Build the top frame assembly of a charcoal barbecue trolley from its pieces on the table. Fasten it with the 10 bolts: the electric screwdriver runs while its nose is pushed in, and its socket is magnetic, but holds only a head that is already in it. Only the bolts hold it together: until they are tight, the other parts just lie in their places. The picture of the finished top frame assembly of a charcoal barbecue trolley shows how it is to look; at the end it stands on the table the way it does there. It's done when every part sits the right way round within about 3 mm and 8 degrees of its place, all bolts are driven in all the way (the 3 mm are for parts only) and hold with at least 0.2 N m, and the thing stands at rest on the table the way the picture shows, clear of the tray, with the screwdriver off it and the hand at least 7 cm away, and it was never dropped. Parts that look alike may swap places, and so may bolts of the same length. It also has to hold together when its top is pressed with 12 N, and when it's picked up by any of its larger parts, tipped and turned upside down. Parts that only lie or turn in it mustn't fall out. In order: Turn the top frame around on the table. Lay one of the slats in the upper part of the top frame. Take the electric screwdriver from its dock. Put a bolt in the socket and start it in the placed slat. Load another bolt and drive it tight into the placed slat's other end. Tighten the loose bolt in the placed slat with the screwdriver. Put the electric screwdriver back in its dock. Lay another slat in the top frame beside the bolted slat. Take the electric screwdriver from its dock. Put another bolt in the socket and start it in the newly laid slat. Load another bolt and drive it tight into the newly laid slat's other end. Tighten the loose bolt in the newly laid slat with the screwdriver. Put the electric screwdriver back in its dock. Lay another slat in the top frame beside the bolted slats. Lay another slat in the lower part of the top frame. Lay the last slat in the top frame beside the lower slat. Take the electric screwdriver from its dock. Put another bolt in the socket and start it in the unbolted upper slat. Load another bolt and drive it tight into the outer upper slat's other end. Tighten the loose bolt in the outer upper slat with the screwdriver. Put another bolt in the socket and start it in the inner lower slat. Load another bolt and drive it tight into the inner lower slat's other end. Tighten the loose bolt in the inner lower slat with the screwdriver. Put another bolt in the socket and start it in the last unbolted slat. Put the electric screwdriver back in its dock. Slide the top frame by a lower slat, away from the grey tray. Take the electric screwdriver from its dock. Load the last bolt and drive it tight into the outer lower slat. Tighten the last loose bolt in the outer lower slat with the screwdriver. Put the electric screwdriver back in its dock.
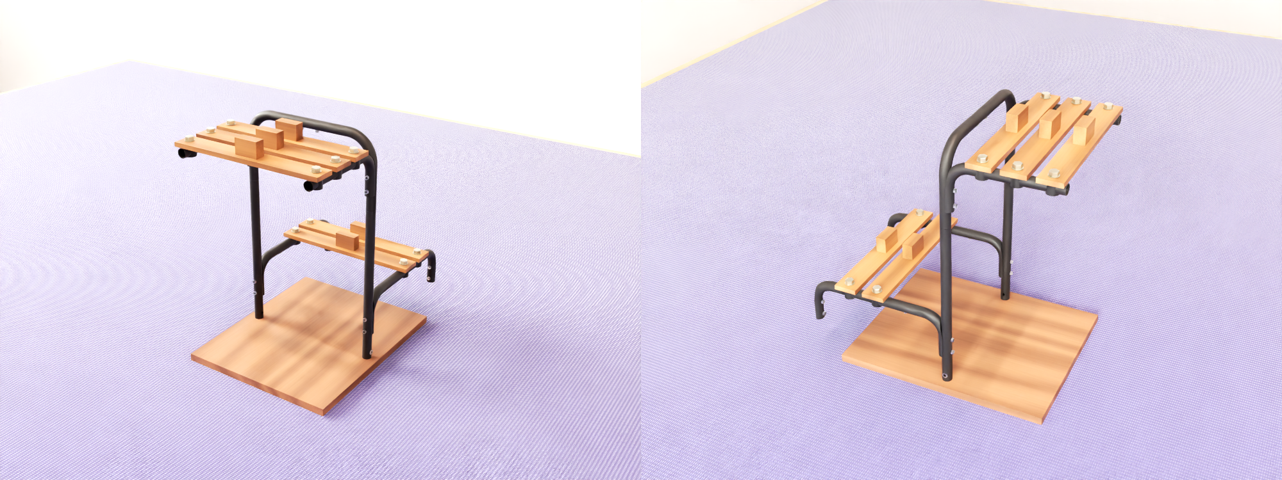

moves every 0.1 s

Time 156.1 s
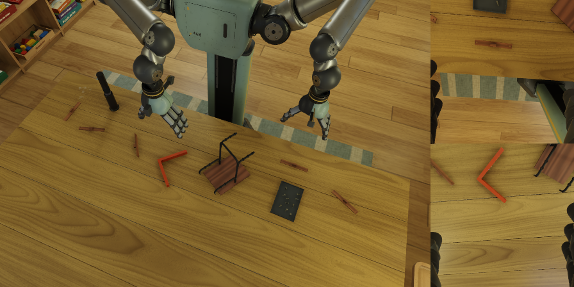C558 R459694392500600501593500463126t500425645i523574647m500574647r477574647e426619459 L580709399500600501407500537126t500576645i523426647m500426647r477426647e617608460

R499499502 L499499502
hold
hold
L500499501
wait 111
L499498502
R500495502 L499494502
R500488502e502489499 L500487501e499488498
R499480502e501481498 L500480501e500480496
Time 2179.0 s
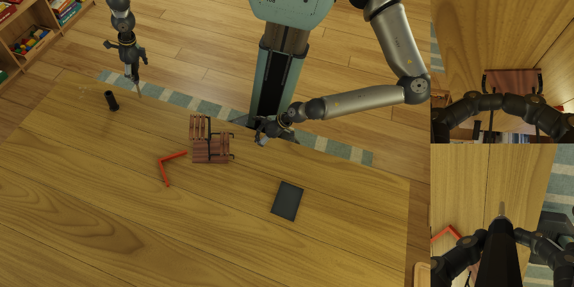C558 R427706460492600499518503598022t500478644i523578645m500517645r477577645e429624533 L545756418446583512480501402000t500508628i523411640m500495630r477416643e653666402

R546482479500500499500e499478473 L501491496502500510500
R544488481 L502493497502500509500
R544487480 L502492496502500509500
R545488480500500499500e504481466 L502493496502500509500
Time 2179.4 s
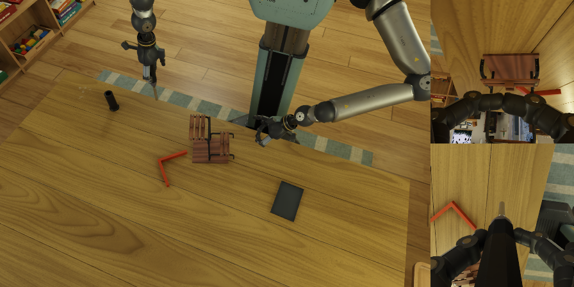C558 R445702452493600499518502598022t500478644i523578645m500517645r477577645e429616522 L545752416435575514480501402000t500508628i523411640m500495630r477416643e660666405

R546487480e507473463 L502493496501500509500
R547485481e510472463 L501493497502500509500
R546486482500500499500 L502493496502500509500
R546487482e516474461 L502494497502500509500
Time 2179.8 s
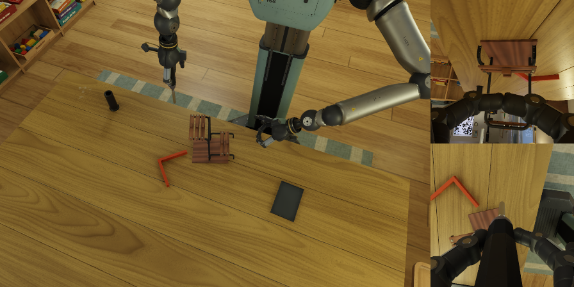C558 R465697443493600499518502598021t500478644i523578645m500517645r477577645e433606506 L545749414426565516480501402000t500508628i523411640m500495630r477416643e665666408

R546487481e519472461 L501492496502500510500
R545489481499500499500 L501493496502500510500
R545490480e521485461 L502494496501499509500
R545492479500500499500 L501493497501499509500
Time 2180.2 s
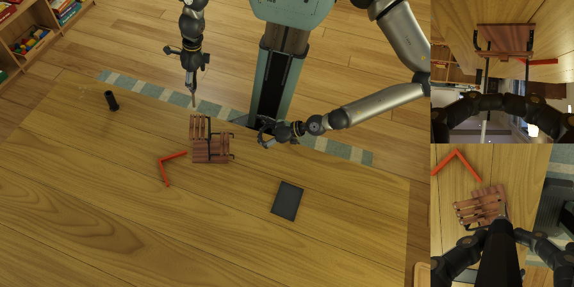C558 R484692434494600499518502598021t500478644i523578645m500517645r477577645e442596489 L545746412418554517480501402000t500508628i523411640m500495630r477416643e668667411

R546494479 L500493497502500509500
R546496480500501499500e528494461 L501494496502500509500
R544496480 L501493496502500509500
R545496481 L501493497502500509500
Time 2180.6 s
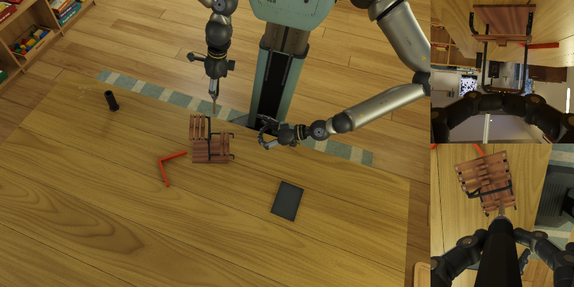C558 R504691425494600500519502598021t500478644i523578645m500517645r477577645e454592472 L545743410411542519480501402000t500508628i523411640m500495630r477416643e670668413

R545495483e531496468 L501493497501500509500
R545496483499500499500 L500493497501500509500
R545496483 L500493496502500509500
R544496482500500499500e536499474 L500493496502500509500
